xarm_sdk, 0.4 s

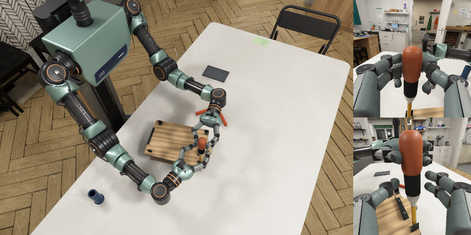R 660 -137 216, 19 98 -1, 98 -19 1, 44, tips 0 -31 145, 12 30 146, -12 30 147. L 661 -124 261, 16 -99 -1, -99 -16 0, 27, tips 0 22 145, 12 -22 146, -12 -22 146. Base. Camera 829 -524 1088, -32 46 -83, 86 51 -5
right.set_servo_cartesian([660.0, -136.9, 216.5, 138.9, -88.9, 120.3])
right.set_gripper_position(295)
right.move_thumb(0.0, -30.9, 145.0)
right.move_index(11.5, 30.1, 146.4)
right.move_middle(-11.5, 29.7, 147.0)
left.set_servo_cartesian([661.2, -123.8, 261.3, 157.6, -89.4, -58.3])
left.set_gripper_position(184)
left.move_thumb(0.0, 22.2, 145.1)
left.move_index(11.5, -22.2, 146.2)
left.move_middle(-11.5, -22.2, 145.8)
base.move(0.0, 0.0, 0.0)

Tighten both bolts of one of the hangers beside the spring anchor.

right.set_servo_cartesian([651.7, -139.0, 214.2, 156.8, -89.5, 102.4])
right.set_gripper_position(293)
right.move_thumb(0.0, -31.0, 145.0)
right.move_index(11.5, 30.3, 146.3)
right.move_middle(-11.5, 30.4, 146.9)
left.set_servo_cartesian([652.3, -127.2, 259.8, 160.9, -89.6, -61.7])
left.set_gripper_position(84)
left.move_thumb(0.0, -9.9, 130.0)
left.move_index(11.5, 4.8, 134.3)
left.move_middle(-11.5, 3.2, 135.3)
base.move(0.0, -0.1, 0.0)
